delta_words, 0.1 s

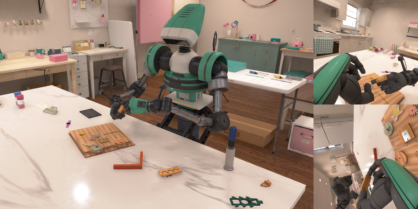R -175 518 1374, 59 -40 -70, -33 66 -67, 23, tips 17 21 106, 17 73 107, 6 45 63, -10 43 56, -22 42 51. L -127 485 1310, -44 55 71, 89 38 26, 14, tips 17 -26 107, 17 -68 108, 6 -43 74, -10 -40 66, -21 -39 60. Base. Camera 713, 1 34 94, 100 -2 0

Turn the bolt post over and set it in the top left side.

R left 8 down 13 near 1 tipnear 3 ccw 8 tipleft 12 close 15t501507498i501492498m500500501r500500500l500500500 L right 30 up 8 near 36 tipnear 6 ccw 4 tipright 6 close 1t500500500i501500500m500500500r500500500l500500499 B500500500
